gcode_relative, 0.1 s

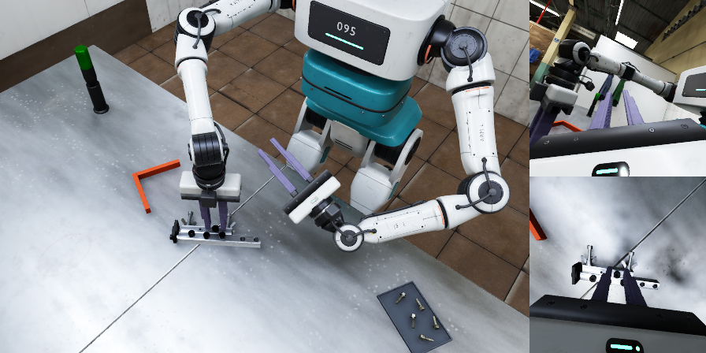R 562 -66 800, 0 0 -100, -55 83 0, 26. L 428 -7 989, -12 -91 39, -82 31 48, 26. Base. Camera 1000 405 1723, -52 -38 -76, -60 80 1

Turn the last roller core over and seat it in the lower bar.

T1 G91 G1 X-0.8 Y-5.6 Z14.6
T2 G91 G1 X-4.8 Y-16.9 Z-7.7 A3.4 B-2.2 C-0.5 S25.6
